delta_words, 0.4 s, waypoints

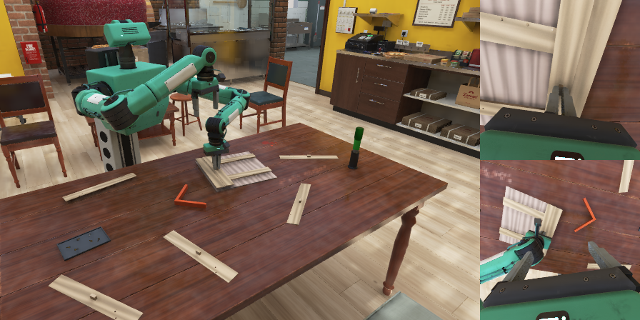R -131 393 1232, 0 100 0, -56 0 -83, 110. L -105 710 1345, 0 100 0, -91 0 -41, 7. Base. Camera 747, 0 45 89, 100 -1 0

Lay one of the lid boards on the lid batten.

R right 0 tipaway 0 L up 1 away 2 tipaway 0 close 7 B500500500
